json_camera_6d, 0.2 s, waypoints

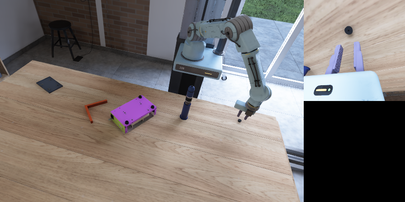R 520 91 1074, -4 68 73, 86 39 -32, 27. Base. Camera 825, 7 -72 -69
{"arm": {"position": [0.520, 0.091, 1.074], "rotation": [0.506, -0.621, 0.599, 0.862, 0.395, -0.319], "gripper": 0.027}, "base": [0.000, 0.000, 0.000]}

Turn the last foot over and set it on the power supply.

{"arm": {"position": [0.521, 0.098, 1.081], "rotation": [0.506, -0.619, 0.600, 0.862, 0.395, -0.319], "gripper": 0.027}, "base": [0.000, 0.000, 0.000]}
